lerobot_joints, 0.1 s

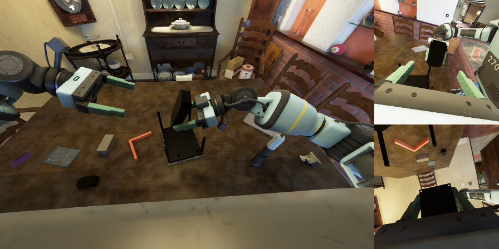R joints 83 41 -68 112 -70 39 141, 439 9 313, 0 93 -36, -100 0 0, 72. L joints 100 65 -74 112 144 -52 121, 438 147 406, 0 -93 -36, -100 0 0, 107. Torso joints 468. Base. Camera 150 -5 622, 64 -4 -77, -6 -100 0
{"right_j1.pos": 82.7, "right_j2.pos": 41.3, "right_j3.pos": -68.5, "right_j4.pos": 112.3, "right_j5.pos": -69.7, "right_j6.pos": 39.2, "right_j7.pos": 140.8, "right_grip.pos": 65, "left_j1.pos": 100.3, "left_j2.pos": 64.9, "left_j3.pos": -73.9, "left_j4.pos": 112.1, "left_j5.pos": 143.9, "left_j6.pos": -52.1, "left_j7.pos": 121.4, "left_grip.pos": 97, "t1.pos": 467.7, "forward.pos": 0.0, "left.pos": 0.0, "turn_left.pos": 0.0}

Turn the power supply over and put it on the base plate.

{"right_j1.pos": 82.6, "right_j2.pos": 41.4, "right_j3.pos": -68.5, "right_j4.pos": 112.5, "right_j5.pos": -69.6, "right_j6.pos": 39.1, "right_j7.pos": 140.8, "right_grip.pos": 56, "left_j1.pos": 100.0, "left_j2.pos": 63.7, "left_j3.pos": -74.3, "left_j4.pos": 112.6, "left_j5.pos": 142.8, "left_j6.pos": -50.6, "left_j7.pos": 122.1, "left_grip.pos": 90, "t1.pos": 467.9, "forward.pos": 0.0, "left.pos": 0.0, "turn_left.pos": 0.0}
